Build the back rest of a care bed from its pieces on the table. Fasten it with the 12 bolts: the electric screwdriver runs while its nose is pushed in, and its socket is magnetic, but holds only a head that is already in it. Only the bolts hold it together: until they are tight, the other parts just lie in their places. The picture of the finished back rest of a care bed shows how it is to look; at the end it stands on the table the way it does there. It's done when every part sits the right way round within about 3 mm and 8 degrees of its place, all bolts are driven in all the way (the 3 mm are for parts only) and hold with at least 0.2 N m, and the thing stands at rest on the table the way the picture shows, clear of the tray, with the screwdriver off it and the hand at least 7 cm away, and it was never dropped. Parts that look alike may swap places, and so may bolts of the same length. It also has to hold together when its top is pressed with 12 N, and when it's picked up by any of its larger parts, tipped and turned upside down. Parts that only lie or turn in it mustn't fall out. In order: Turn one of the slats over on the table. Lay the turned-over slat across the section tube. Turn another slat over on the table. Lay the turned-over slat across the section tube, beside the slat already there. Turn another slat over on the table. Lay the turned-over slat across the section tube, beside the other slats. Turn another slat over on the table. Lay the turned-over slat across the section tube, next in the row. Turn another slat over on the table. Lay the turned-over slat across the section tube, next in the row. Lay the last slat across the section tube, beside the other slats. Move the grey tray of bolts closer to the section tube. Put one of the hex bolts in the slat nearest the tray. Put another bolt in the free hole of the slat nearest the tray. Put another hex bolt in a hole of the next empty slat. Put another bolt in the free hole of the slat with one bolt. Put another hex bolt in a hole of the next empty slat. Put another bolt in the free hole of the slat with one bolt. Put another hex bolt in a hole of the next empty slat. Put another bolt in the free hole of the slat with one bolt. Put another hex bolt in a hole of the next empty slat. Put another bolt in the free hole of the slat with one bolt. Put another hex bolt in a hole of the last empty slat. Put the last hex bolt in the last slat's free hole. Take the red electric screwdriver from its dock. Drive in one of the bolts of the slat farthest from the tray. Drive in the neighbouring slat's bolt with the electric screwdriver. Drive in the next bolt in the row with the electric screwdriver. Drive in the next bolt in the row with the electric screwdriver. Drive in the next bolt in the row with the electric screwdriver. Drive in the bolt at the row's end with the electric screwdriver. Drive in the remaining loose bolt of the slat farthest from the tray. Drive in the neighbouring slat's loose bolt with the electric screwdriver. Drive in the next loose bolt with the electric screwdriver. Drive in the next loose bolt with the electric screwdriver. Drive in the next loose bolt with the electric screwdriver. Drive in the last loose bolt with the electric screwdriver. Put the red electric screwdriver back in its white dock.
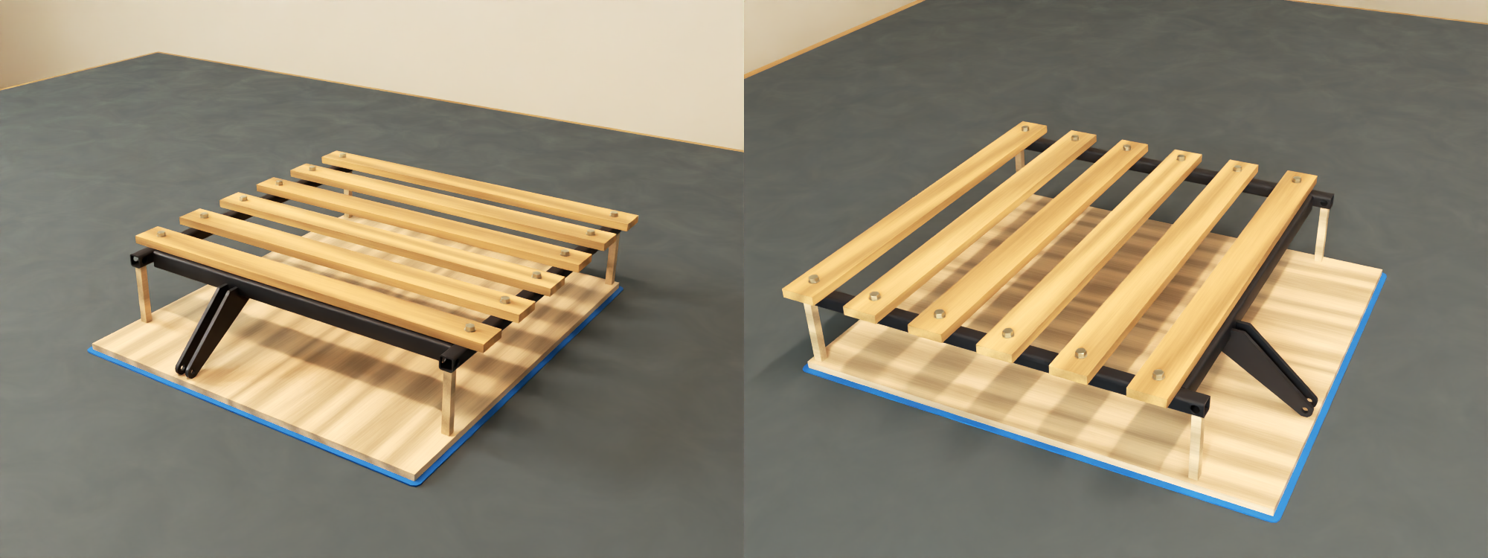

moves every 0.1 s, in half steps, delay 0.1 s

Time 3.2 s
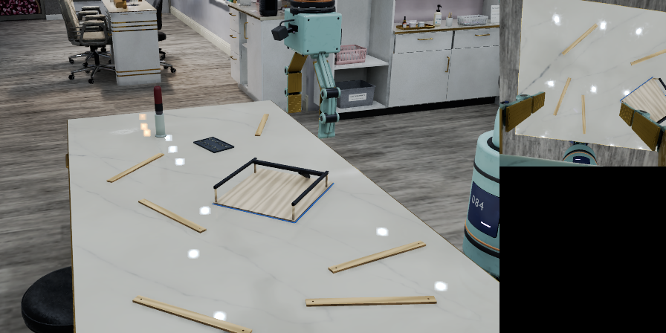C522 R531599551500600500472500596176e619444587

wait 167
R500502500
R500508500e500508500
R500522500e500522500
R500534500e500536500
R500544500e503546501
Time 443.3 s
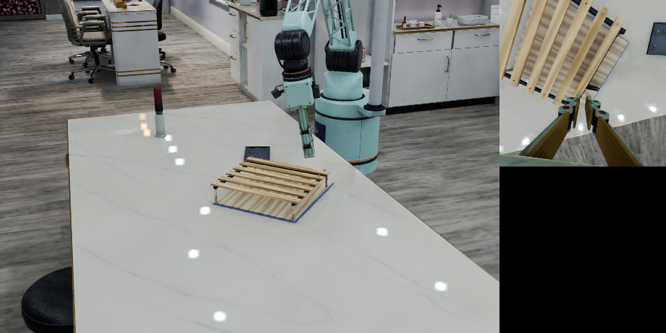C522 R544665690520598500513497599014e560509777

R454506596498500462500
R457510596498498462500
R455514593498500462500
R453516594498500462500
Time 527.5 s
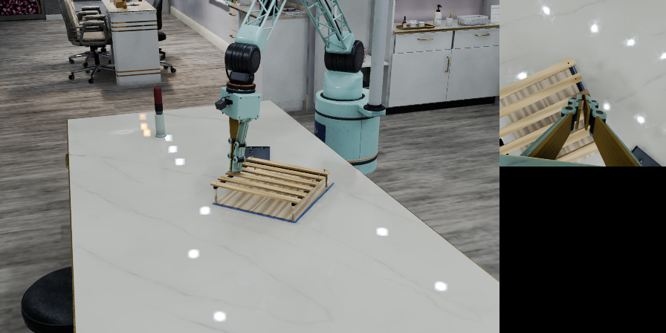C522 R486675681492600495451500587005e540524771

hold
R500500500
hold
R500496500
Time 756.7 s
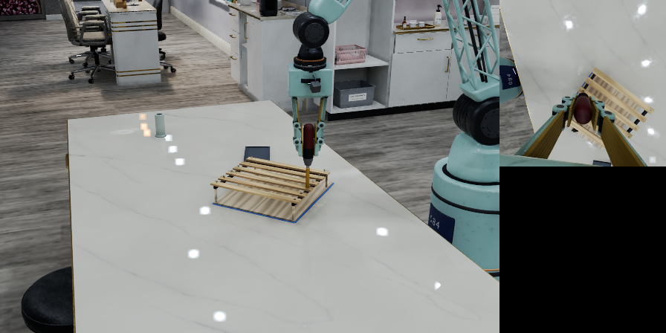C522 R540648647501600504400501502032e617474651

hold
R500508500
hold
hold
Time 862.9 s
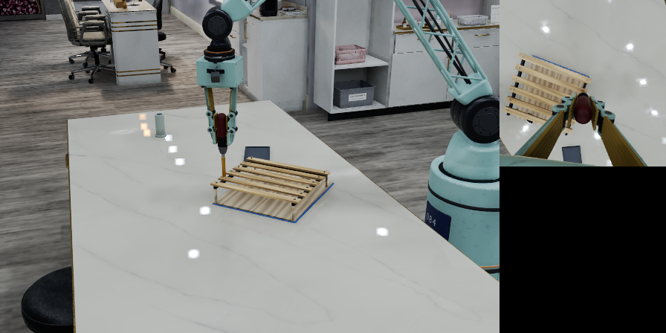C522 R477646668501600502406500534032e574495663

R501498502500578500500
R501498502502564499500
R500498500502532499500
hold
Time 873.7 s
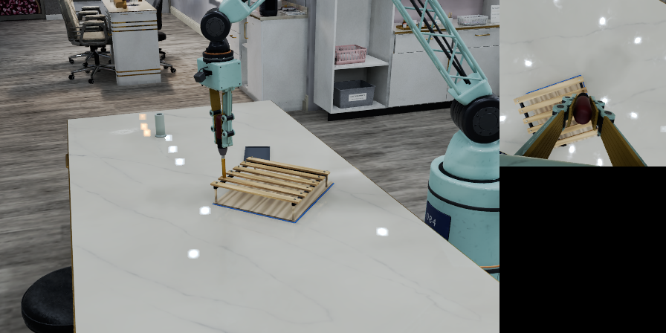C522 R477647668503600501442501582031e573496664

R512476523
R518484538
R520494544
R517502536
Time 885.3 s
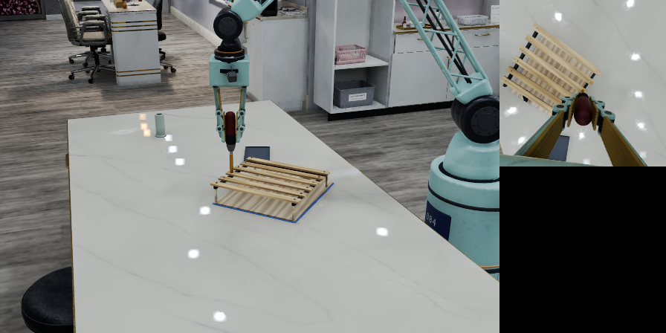C522 R483648679499600504400499502032e578493668

hold
R502504499
R502500499
R502500499
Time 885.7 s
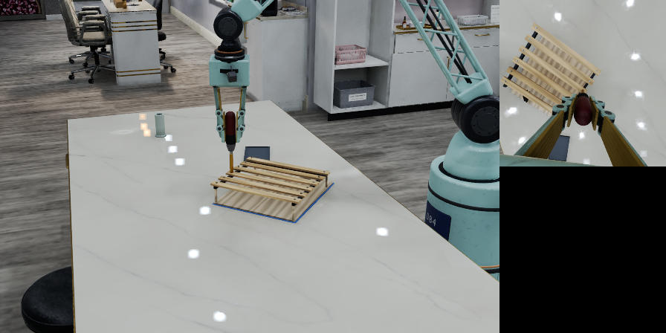C522 R483648679499600504400499502032e578493668

R504500498
hold
hold
hold
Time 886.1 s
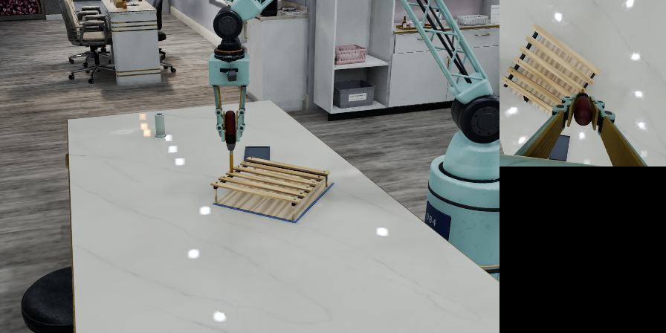C522 R483647679499600504400499502032e578492668

hold
hold
hold
hold
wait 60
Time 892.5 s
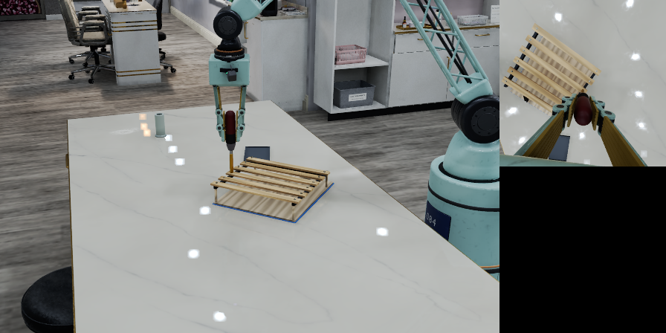C522 R483647679499600504400499502032e578492668

hold
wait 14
R502500499
hold
hold
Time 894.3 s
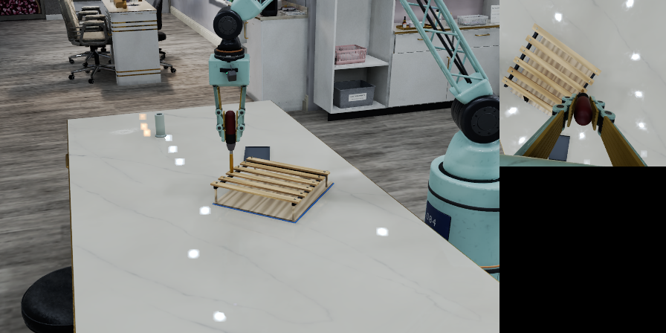C522 R483647679499600504400499502032e578492668

hold
hold
hold
hold
hold
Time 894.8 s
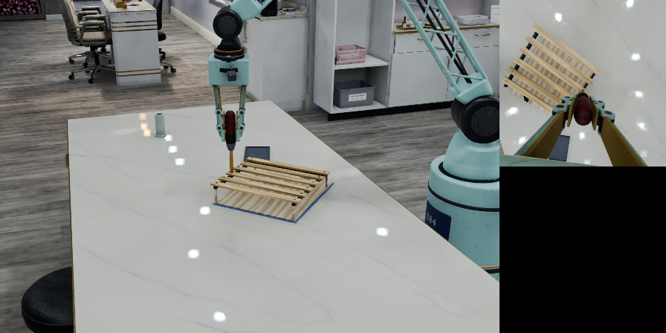C522 R483647679499600504400499502032e578492668

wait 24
R500500500
R500498500
R499494503
R503484505
R506476511
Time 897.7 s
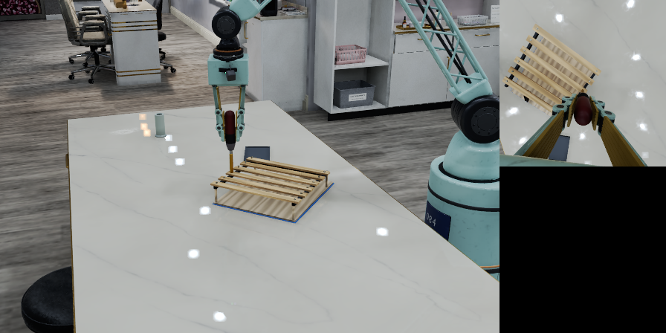C522 R483647679500600503400500502032e578493668

R513478525
R522486540
R523496542501500502500
R519502535
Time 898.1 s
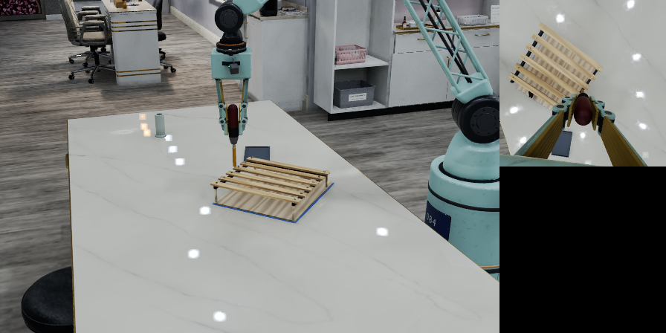C522 R486643684500600503400500502032e582491671

R512504518
R504502507
hold
R500500500502500499500
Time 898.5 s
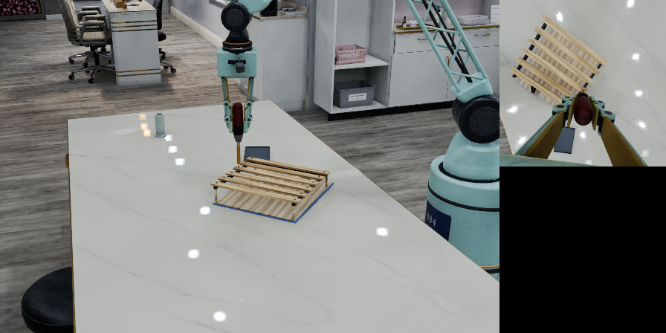C522 R489644689499600503400499502032e583490673

hold
hold
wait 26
R499502498
R497504499
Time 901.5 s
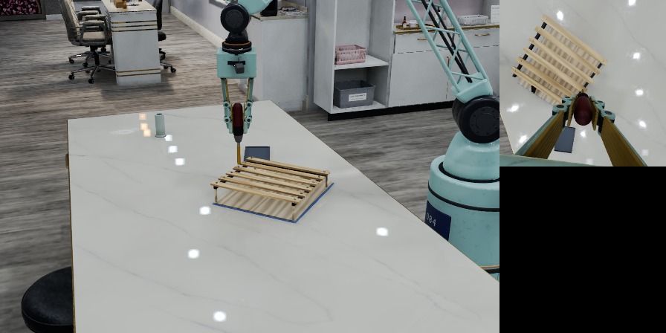C522 R489644689500600504400499502032e583490673

R497504499
R500502500
R500502500
R500502500
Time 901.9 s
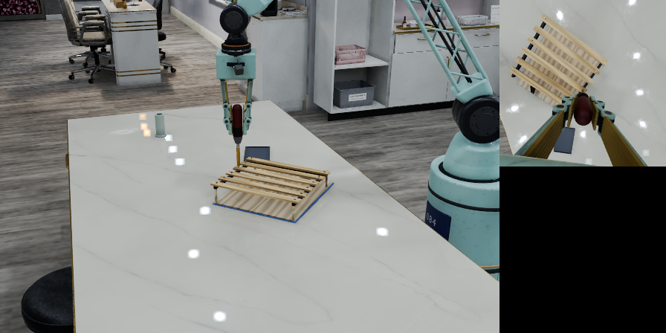C522 R488645689500600504400500502032e582490673

R502502499
R504500498500508500500
R502498499501536502500
R502498499500564500500
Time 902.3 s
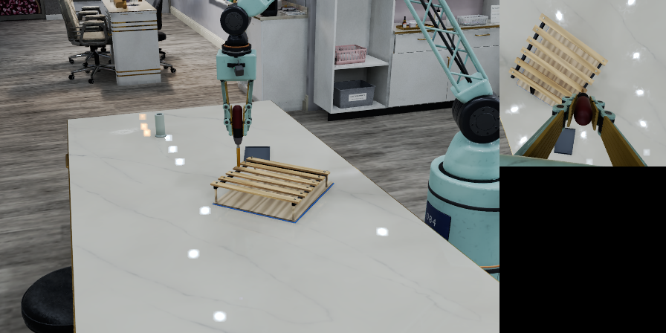C522 R488646689499600503400499504032e582490673

R500498500499576498500
R500498500500578500500
R500498500500578500500
R500498500500574500500
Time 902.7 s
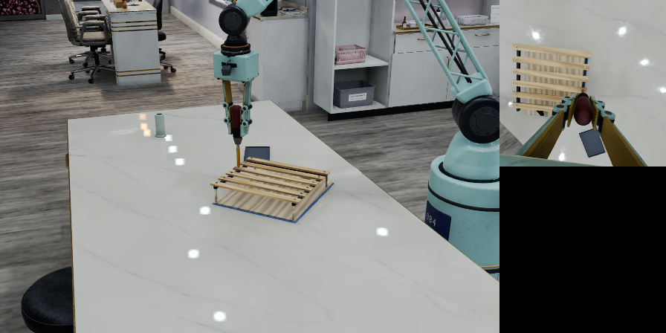C522 R488646689501600503417499556032e581491673

R500498500500546500500
hold
hold
hold
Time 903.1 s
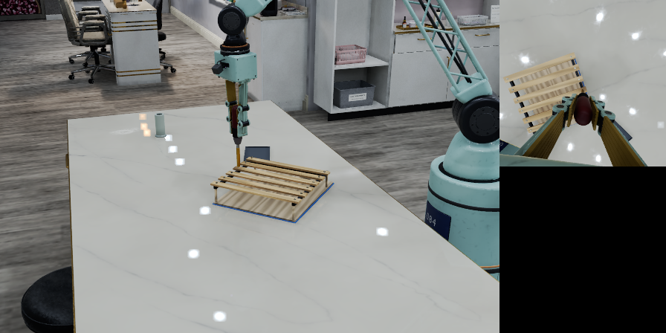C522 R489646689502600502442499582032e581491673

hold
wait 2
R500498500502502499500
hold
R500498500500500500500
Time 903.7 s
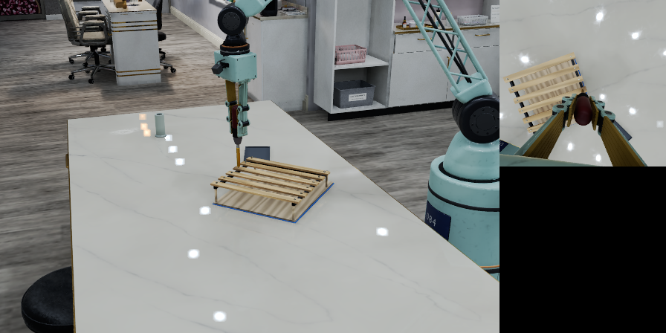C522 R489646689503600503443499582032e581491673

hold
hold
hold
hold
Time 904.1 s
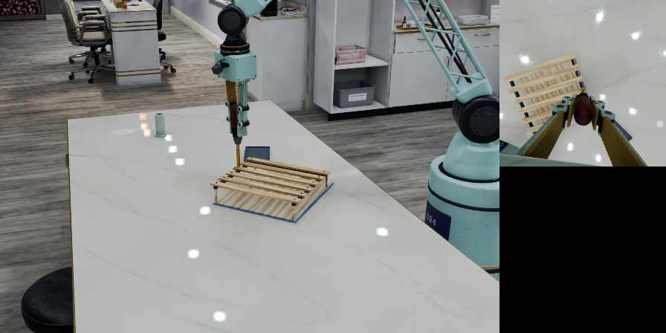C522 R489646689502600502442499582032e581491673

hold
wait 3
R500500500
hold
R500504500
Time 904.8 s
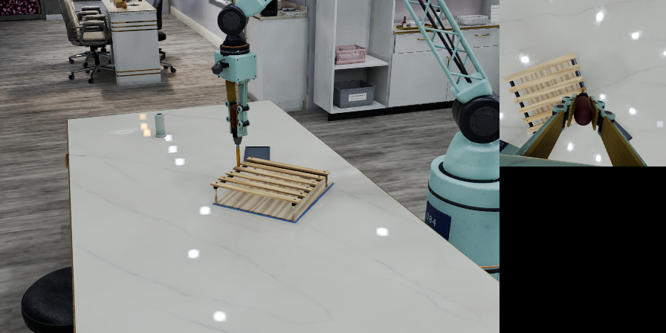C522 R489646689502600503442499582032e581491673

R500508500
R500510500
R500510500
R501510502
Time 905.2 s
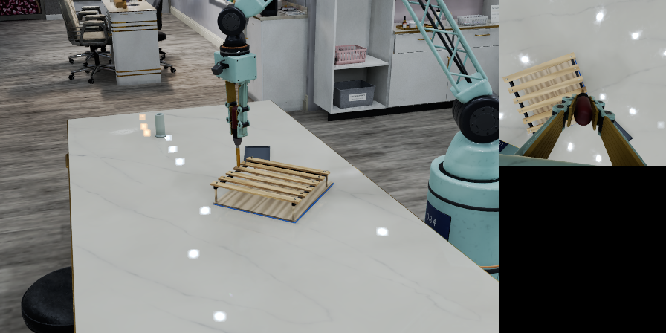C522 R489647689502600503442499582032e580492673

hold
hold
hold
hold
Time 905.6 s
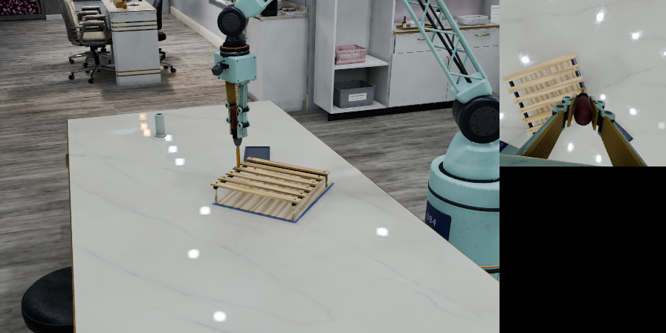C522 R489647689502600502442500582032e580492673

hold
R500508500
hold
R500508500
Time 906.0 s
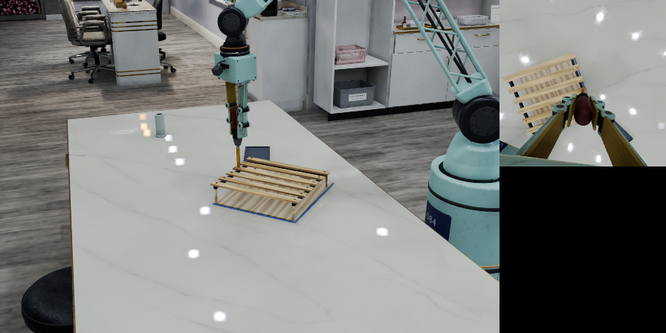C522 R489647689502600502442500582032e580492673

hold
hold
R500508500
hold
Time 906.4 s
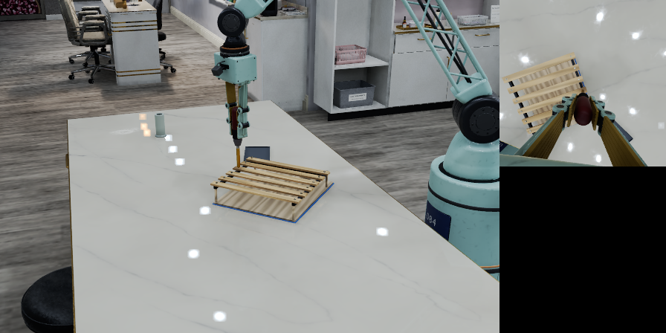C522 R489647689502600502442499582032e580492673

hold
hold
hold
hold
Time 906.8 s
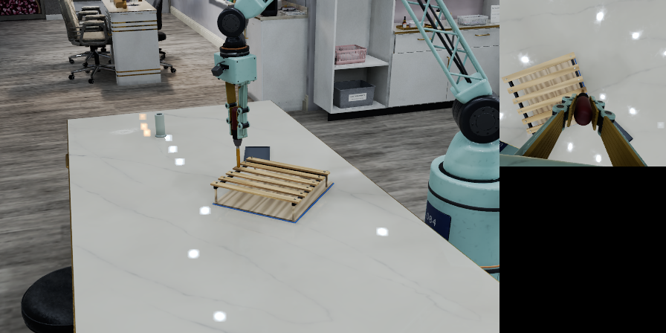C522 R488648689503600502442499582032e580492673

hold
hold
R502508499
hold
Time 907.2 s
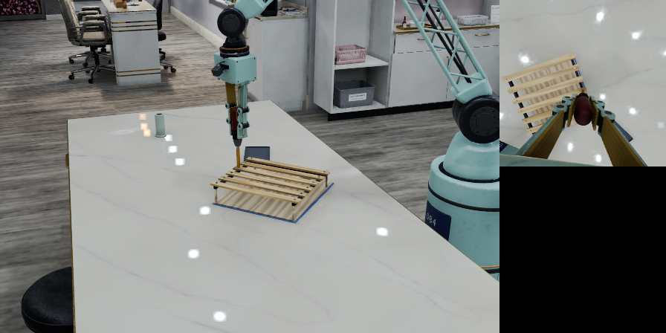C522 R488648689503600502442499582032e580492673

hold
hold
hold
hold
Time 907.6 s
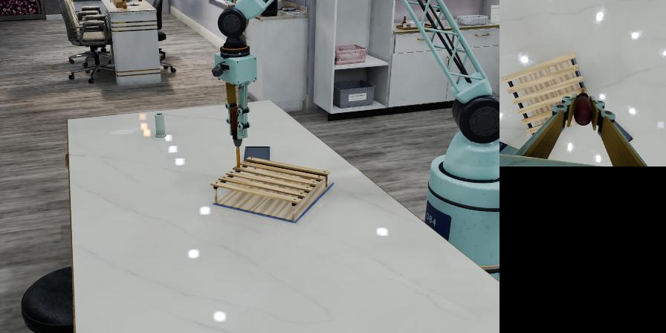C522 R489648689502600503442499582032e580492673

R503506501
hold
R501506502
hold
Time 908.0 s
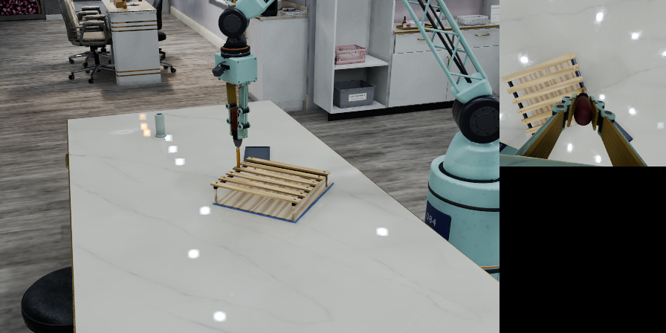C522 R489648689502600503442499582032e580492673

hold
hold
R502508499
hold
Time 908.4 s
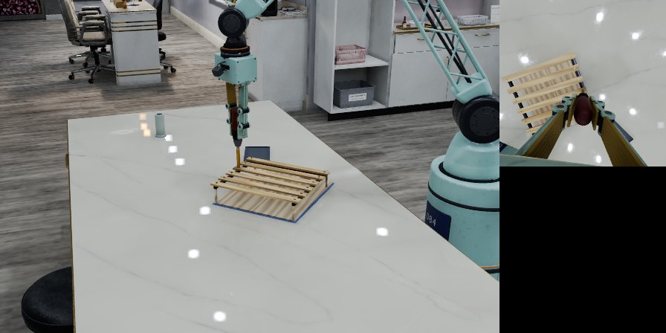C522 R489648689502600502442499582032e580492673

hold
R500504500
R500504500
R500500500
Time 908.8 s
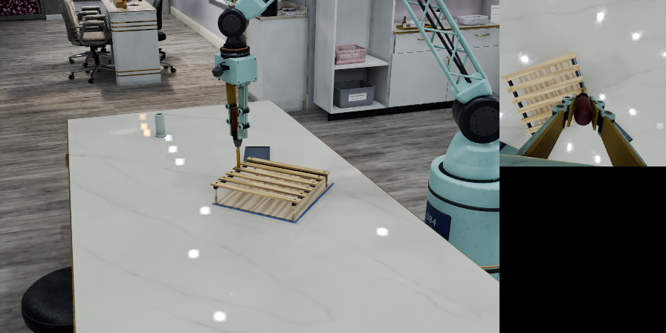C522 R489648689502600502442499581032e580492673

R500500500
R500498500
hold
hold
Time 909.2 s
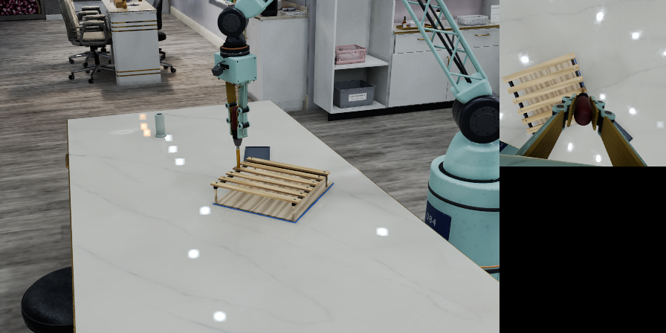C522 R489647689502600503442499582032e580492673

hold
hold
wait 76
R500498500
R500494500
